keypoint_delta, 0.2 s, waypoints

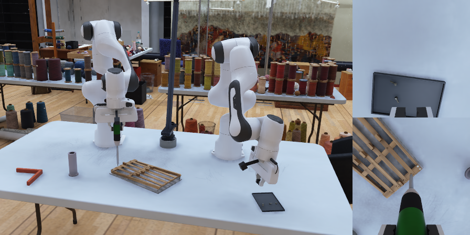R -276 577 1662, 0 100 -1, -98 0 -19, 32. L 365 711 1391, -15 99 -5, -23 1 97, 12. Camera 808, 1 30 95, 100 -2 0

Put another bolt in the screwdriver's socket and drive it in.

R500501499470500495533501507 L524517484528502507528503507
